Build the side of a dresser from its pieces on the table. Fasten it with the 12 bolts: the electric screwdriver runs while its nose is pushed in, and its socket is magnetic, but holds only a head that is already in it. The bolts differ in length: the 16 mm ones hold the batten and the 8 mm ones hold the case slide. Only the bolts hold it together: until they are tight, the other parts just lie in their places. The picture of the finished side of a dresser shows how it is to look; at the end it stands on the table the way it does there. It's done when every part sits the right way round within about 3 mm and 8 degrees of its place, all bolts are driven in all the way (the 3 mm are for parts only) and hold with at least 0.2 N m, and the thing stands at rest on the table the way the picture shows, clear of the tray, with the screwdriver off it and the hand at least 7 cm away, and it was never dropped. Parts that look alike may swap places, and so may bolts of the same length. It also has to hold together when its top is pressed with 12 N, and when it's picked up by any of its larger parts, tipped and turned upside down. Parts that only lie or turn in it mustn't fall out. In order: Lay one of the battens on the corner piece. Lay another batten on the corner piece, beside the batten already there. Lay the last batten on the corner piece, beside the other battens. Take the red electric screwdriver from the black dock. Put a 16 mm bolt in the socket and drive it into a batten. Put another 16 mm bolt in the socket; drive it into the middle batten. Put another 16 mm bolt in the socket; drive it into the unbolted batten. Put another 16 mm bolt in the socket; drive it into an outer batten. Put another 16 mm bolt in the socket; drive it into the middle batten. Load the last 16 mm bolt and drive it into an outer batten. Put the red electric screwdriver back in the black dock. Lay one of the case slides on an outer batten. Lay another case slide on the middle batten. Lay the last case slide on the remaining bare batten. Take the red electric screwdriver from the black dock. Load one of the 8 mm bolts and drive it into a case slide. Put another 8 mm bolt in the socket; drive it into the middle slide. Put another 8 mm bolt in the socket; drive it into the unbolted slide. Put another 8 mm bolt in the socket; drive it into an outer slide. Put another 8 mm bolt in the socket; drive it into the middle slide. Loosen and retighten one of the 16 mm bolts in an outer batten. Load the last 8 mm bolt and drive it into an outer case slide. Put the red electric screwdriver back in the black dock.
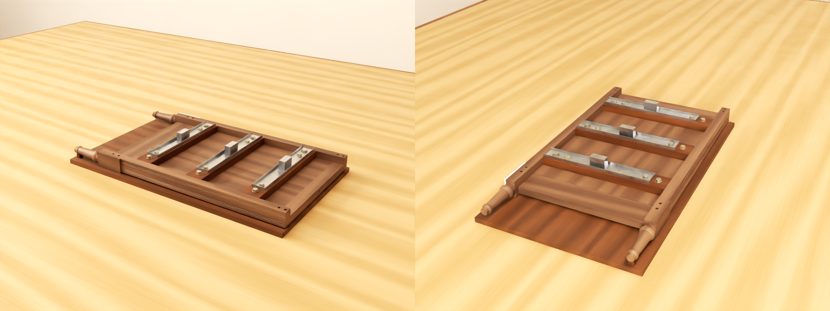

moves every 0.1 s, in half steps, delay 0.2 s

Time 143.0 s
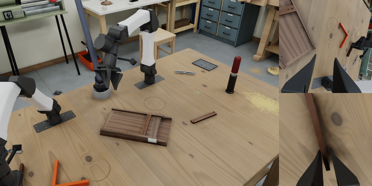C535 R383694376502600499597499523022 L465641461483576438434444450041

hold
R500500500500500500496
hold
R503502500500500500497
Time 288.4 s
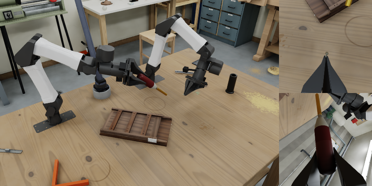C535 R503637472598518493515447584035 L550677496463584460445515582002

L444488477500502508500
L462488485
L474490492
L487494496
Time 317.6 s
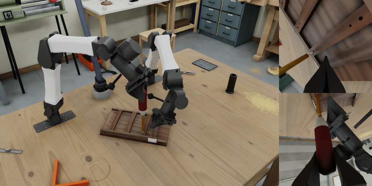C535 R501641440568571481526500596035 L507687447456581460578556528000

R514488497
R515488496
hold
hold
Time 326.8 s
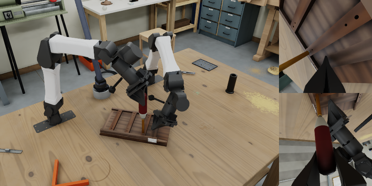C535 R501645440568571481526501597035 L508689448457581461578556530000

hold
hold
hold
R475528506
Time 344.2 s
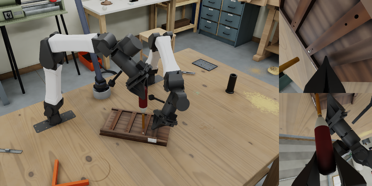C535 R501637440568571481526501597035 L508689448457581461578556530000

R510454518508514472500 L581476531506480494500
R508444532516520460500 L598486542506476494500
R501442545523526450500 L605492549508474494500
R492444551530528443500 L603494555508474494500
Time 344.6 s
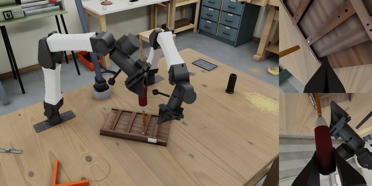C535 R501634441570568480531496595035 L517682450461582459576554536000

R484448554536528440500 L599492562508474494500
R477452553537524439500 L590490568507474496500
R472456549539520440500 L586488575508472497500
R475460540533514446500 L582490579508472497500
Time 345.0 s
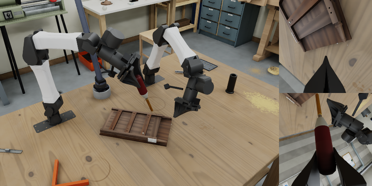C535 R497628451584550478541468585035 L537681460472586457570549551000

R483464529525508457500 L576492582510474498500
R492466517515506467500 L572494584510474498500
R500466506508504477500 L568496585510474498500
R507464501 L568496585510472498500
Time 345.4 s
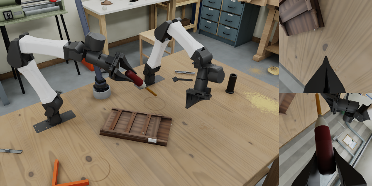C535 R490626460593531478536440572035 L553679475481588457560545566000

R511462500 L572496584513468498500
L579496585513466498500
L585498585513464498500
L586500586511462500500
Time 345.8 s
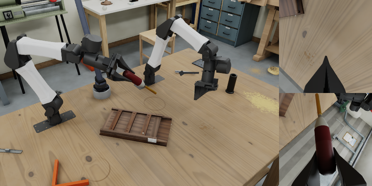C535 R489627460593529478536437569035 L567678491490591460547540579000

L581502586513464501500
L575502589513464501500
L571502591513462501500
L566502595513462501500
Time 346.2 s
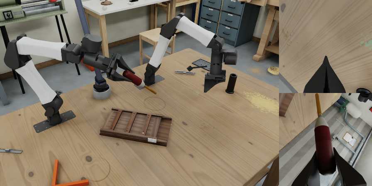C535 R489627460593529478536437569035 L583678506499594465527533590000

L558502601514462503500
L551502608514462503500
L547500612513460504500
L544500612511462505506
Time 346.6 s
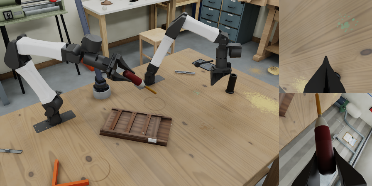C535 R489627460593529478536437569035 L595678524505596474503526597000

L543504611511462505500
L541508607511464505505
L540508605511464505500
L536510604510464507504
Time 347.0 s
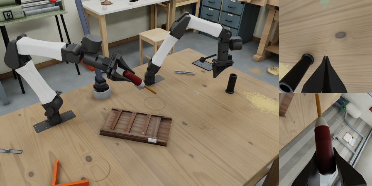C535 R489627460593529478536437569035 L604679545508598483478518596002

L527510610510464507500
L520514614510466507503
L516516616510466507500
L510518613509466508503
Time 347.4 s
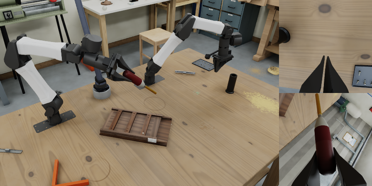C535 R489627460593529478536437569035 L611681565507599491456511589006

L504522607509468508500
L499526593507474507500
L494530572504482504500
L492528548503488503500
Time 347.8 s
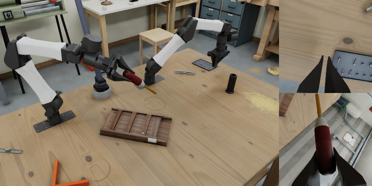C535 R489627460593529478536437569035 L614685587503600498437503578011

L493522524
L494518509
hold
hold
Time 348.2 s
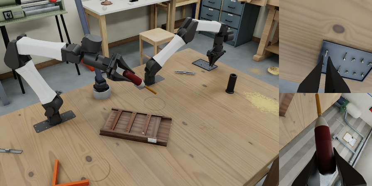C535 R489627460593529478536437569035 L613690597501600501431500572011

hold
hold
hold
L501498501
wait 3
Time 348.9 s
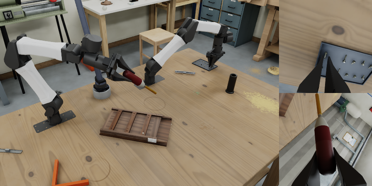C535 R489627460593529478536437569035 L612692597500600500431500572011

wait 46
L499500501500500500497
L500502500
L500504500500500500503
L501504501
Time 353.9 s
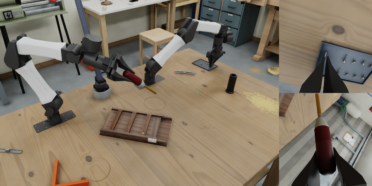C535 R489627460593529478536437569035 L612692597500600500431500572006

L501504499
hold
hold
L500502500
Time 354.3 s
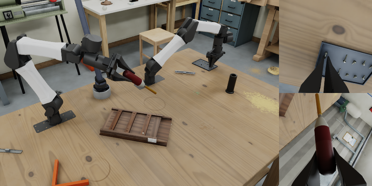C535 R489627460593529478536437569035 L613692597501600500431500572007

hold
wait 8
L501502499
L501504499
L503506500
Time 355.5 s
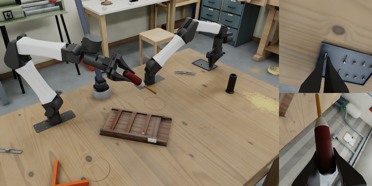C535 R489627460593529478536437569035 L612693597500600500431500572007

L503508500
L500508500
L500508500
L500506500
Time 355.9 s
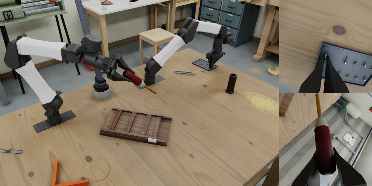C535 R489627460593529478536437569035 L613694597501600500431500572007

L500506500
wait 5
L500504500
L500502500
L500502500
hold
L500502500500500500497
hold
hold
hold
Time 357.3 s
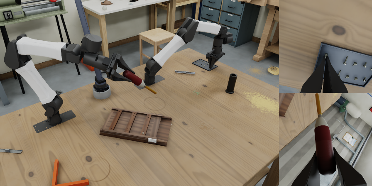C535 R489627460593529478536437569035 L612694597501600501431500572002

hold
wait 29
R517466503500500483500 L501496499
R527472507497498480500 L501490499
R543482516494494477500 L503480494
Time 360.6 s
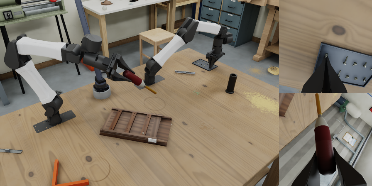C535 R489627460593529478536437569035 L612694597501600501431500572002

R557492527491490478500 L505468483497500500500
R564500537488486478500 L508460457494502500500
R564504540487486476500 L507458429491502497500
R554496536490488476500 L503466405489504497500
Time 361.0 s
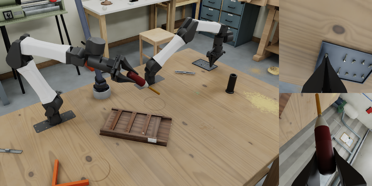C535 R494630463595525480531439573035 L613690596501600500430500572002

R540482528494492477500 L497472394486504497500
R526470517 L488476386483504500500
R518464507 L484478379483504500500
L481478381484504502500
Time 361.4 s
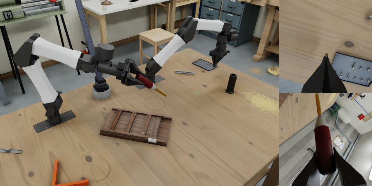C535 R502637470597521487523444579035 L614683580502600494432506573002

L480478386484504502500
L473478387483504503500
L466480392485504504500
L456482396486504506500
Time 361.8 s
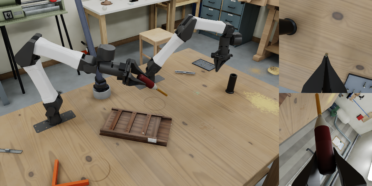C535 R503637471597520487522444580035 L611679558501599483435513575002

L450484399486504506500
L442486396485504507500
L436486393483506509500
L429488395483506512500
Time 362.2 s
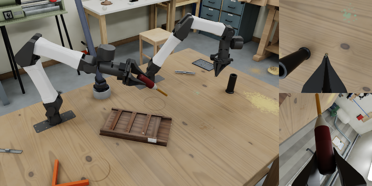C535 R503637471597520487522444580035 L603675538497596474436518575002

L424492401485506513500
L418498409487506513500
L415504418487506513500
L408506425488506516500
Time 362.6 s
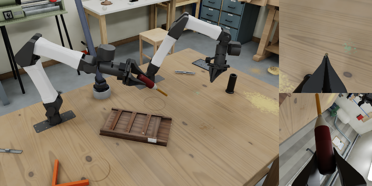C535 R503637471597520487522444580035 L590673518489593464438522575002

L403508431489506517500
L399506438489506517500
L397504445490506519500
L393502452490506519500
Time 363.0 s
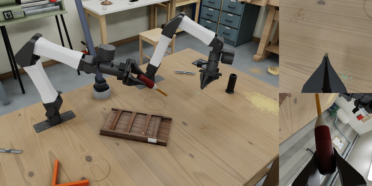C535 R503637471597520487522444580035 L573673503479588458439522576002

L389500459492506520500
L388498466495506520500
L393498472496506518500
L413494477497506514500
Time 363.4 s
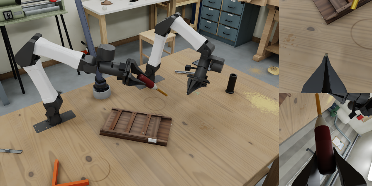C535 R503637471597520487522444580035 L553674494466582454440520578002

L436490483497504509500
L457488486
L476492490
L489496495
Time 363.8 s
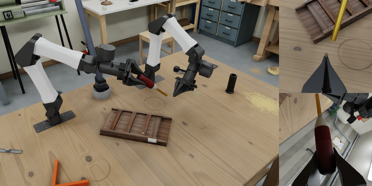C535 R503637471597520487522444580035 L536673489457577454442516580002

hold
L499498499
hold
hold
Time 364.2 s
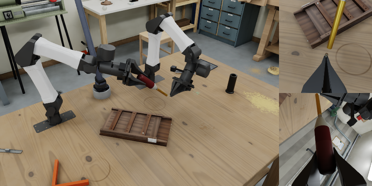C535 R503637471597520487522444580035 L533672488457577453442515580002

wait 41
L499498499
L494498497
L490498496
L489500495
L490500496
L493500496
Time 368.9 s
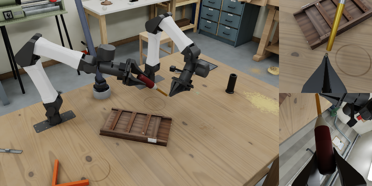C535 R503637471597520487522444580035 L532671488457577453442515580002

L494498497
L494496497
hold
hold
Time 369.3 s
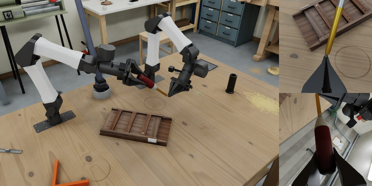C535 R503637471597520487522444580035 L530671487457577453442515580002

L500498500
L501498499
hold
L500496500
L501496501496494499500
L500498500489488495500
L499498499
L497498497501504504500
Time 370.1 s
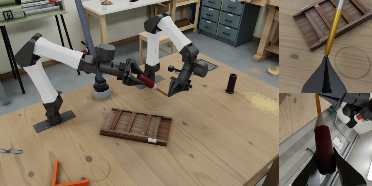C535 R503637471597520487522444580035 L530671487458577452441516579002

L496498499513516510500
L497496500519520512500
hold
L500498500497498500500
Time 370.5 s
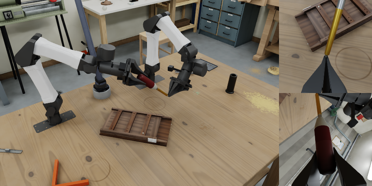C535 R503637471597520487522444580035 L530671487457577453441516579002

L500498497489490495500
R510462501 L499498499491492497500
L499498499
hold
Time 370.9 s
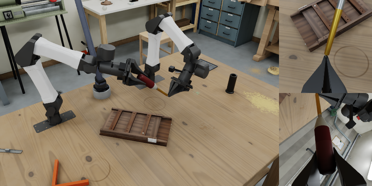C535 R503637471597520487522444580035 L530671487456578455443514581002

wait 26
L500498500
L503500503
hold
L500498500
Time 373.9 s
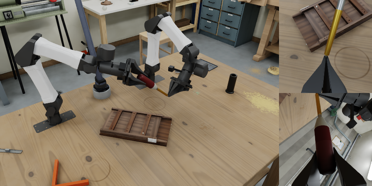C535 R503637471597520487522444580035 L530671487456577454442515580002

L497496497
L497496500
L499496499
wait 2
L500496500
L500496500496496499500
L497498497490490496500
